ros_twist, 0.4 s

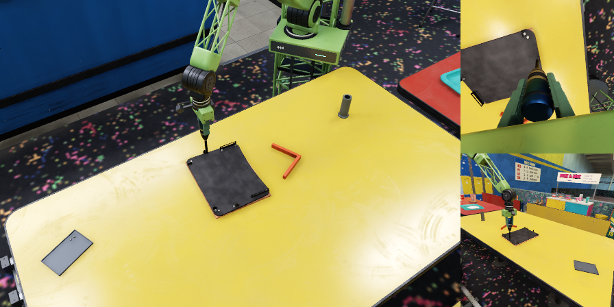R 901 -143 910, 0 0 -100, -66 -75 0, 36. Base. Camera 1867 404 1971, -62 -28 -73, -39 92 -3

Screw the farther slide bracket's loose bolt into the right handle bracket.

twist: {linear: {x: 0.000, y: 0.000, z: 0.000}, angular: {x: 0.00, y: 0.00, z: 0.00}}
gripper: {position: 0.026}
cmd_vel: {linear: {x: 0.000, y: 0.000}, angular: {z: 0.000}}
